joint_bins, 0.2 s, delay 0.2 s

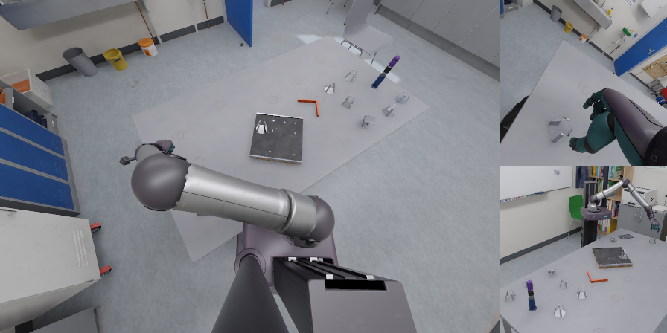R joints -83 61 -25 76 -19 25 72, 372 559 136, 0 0 -100, 95 31 0, 43, tips 15 7 124, 15 86 126, 6 43 74, -10 40 66, -21 39 59. Torso joints 745. Base. Camera 1 158 848, 41 0 -91, 1 -100 0

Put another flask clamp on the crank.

125 138 126 117 125 141 126 115 128 128 128 128 128 128 128 128 128 128 128 128 128 128 128 128 128 128 128
